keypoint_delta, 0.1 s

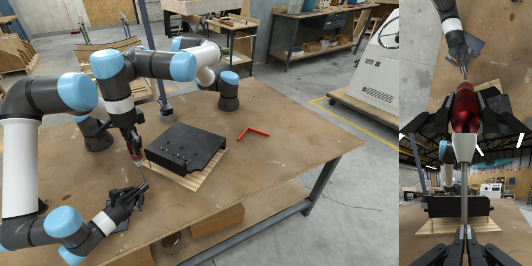R -250 631 462, 58 0 81, 81 0 -58, 2. L -239 432 480, -3 100 -1, -64 -1 77, 37. Camera 724, -3 63 78, 100 5 0

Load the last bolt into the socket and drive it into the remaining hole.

R494499501497499502505499497 L501501500496500483501501517
